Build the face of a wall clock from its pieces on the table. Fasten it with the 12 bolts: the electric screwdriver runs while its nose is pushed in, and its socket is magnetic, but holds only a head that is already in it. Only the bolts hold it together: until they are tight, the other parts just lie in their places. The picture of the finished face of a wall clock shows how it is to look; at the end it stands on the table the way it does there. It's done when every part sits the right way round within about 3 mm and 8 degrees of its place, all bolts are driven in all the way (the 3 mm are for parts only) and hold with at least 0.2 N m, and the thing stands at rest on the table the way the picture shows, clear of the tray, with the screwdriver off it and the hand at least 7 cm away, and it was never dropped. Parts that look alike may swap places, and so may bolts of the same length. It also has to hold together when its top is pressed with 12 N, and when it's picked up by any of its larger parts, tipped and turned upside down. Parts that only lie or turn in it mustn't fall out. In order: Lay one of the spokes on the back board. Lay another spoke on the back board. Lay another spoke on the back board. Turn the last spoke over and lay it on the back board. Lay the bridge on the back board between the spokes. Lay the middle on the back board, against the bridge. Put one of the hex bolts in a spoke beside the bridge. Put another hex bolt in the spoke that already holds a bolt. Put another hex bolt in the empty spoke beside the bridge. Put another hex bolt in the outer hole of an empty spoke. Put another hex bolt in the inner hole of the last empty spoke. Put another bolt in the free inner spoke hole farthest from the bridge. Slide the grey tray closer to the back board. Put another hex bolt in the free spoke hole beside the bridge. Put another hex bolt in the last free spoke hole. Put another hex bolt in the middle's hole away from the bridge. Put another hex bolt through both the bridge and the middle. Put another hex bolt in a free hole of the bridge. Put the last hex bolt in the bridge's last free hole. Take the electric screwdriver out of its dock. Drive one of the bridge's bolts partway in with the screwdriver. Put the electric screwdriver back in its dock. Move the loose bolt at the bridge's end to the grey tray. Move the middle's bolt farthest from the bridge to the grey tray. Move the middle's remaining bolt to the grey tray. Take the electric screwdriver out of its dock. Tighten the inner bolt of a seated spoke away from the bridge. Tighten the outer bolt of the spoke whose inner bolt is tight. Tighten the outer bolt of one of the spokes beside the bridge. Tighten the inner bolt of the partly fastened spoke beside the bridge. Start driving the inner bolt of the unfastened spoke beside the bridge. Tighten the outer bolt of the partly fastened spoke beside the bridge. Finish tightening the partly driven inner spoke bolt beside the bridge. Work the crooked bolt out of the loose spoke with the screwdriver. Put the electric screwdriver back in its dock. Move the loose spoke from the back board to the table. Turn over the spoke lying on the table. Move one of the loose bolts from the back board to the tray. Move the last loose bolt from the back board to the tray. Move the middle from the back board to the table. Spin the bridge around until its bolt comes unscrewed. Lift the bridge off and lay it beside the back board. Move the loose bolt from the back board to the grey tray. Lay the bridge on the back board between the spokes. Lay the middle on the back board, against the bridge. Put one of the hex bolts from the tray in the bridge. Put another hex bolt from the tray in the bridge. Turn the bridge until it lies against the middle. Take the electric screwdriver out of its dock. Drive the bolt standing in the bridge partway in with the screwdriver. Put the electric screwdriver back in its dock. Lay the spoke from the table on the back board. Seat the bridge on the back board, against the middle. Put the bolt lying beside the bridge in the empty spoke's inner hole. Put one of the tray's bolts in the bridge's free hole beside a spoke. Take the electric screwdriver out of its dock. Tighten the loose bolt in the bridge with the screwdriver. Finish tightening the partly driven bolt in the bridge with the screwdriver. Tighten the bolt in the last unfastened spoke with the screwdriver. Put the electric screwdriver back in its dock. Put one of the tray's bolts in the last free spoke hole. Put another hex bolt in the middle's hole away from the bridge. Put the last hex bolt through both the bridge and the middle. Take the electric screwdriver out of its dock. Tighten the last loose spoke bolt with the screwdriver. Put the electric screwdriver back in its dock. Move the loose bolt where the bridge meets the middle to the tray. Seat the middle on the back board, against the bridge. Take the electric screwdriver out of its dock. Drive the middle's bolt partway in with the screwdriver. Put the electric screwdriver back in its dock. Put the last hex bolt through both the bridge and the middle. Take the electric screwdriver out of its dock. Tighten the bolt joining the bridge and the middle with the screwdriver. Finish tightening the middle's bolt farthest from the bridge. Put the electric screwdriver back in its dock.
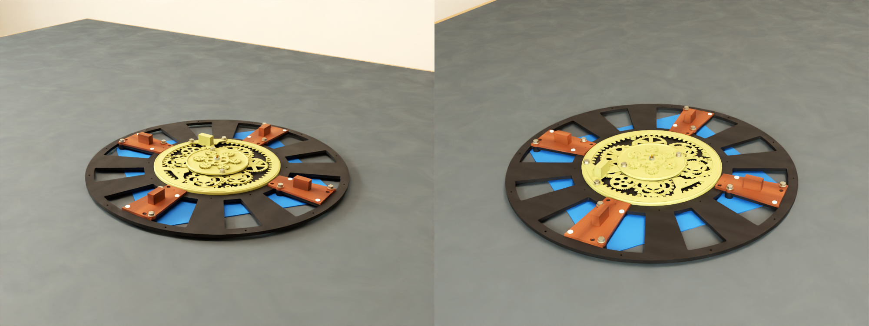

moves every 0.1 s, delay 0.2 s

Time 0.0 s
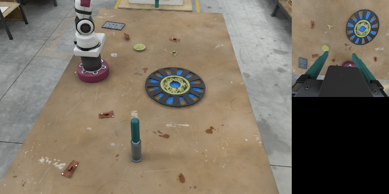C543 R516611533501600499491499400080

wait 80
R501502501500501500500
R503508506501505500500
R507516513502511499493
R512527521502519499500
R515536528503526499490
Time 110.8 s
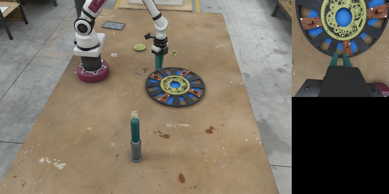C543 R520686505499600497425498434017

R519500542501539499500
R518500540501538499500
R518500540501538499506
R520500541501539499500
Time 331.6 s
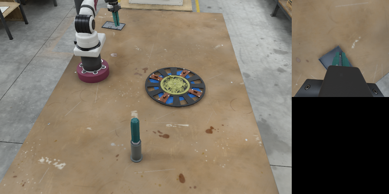C543 R452691634511598483418500443007

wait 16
R498502503500501501500
R495506507500502501500
R494508509
R495508507500501500500
R497507504
R499507502
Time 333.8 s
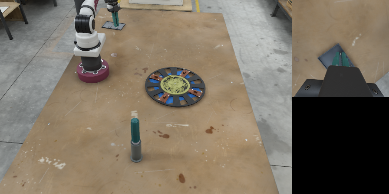C543 R450693636510598483417499445007

R500505501
R500504500
R500503500
R500501500500500500493
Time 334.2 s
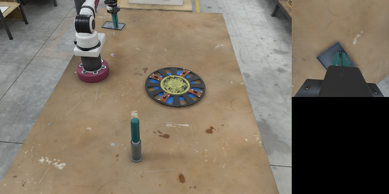C543 R449696638510598482416499445007

hold
hold
hold
hold
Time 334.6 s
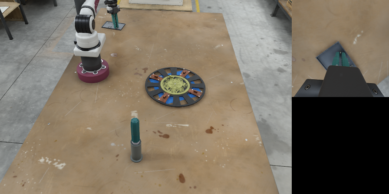C543 R449696638510598483416499445007

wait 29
R500499500
R501493500
R503487496500498500500
R507482489498495500500
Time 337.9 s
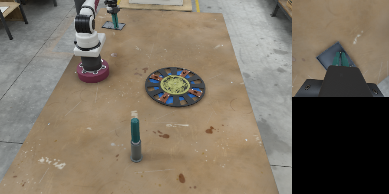C543 R449696638510598483416499445006

R513483480496490499500
R519489469493484499500
R524495459491479500500
R528498452489476500500
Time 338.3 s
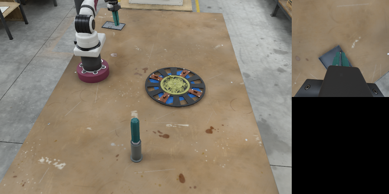C543 R452690634512598482421498439006

R531499450488474500500
R532498450487474501500
R531498449487475501500
R530498448487475502500
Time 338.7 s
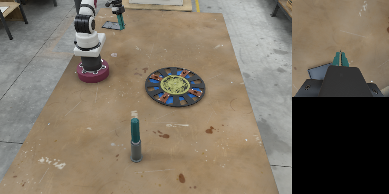C543 R462689618518595476441491420006

R530498447486475502500
R531498447485475503500
R532498448484476503500
R532498449484476504500
